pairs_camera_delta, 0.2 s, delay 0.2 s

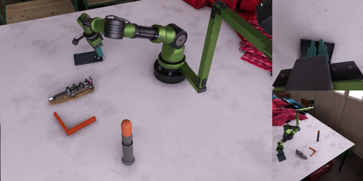R -196 -200 1398, 21 60 77, 53 59 -60, 10. Camera 858, -1 -71 -70

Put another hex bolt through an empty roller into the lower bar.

position x=+0 y=+1 z=+1 rotation rx=+0.0 ry=-0.1 rz=+0.0 grip=-3
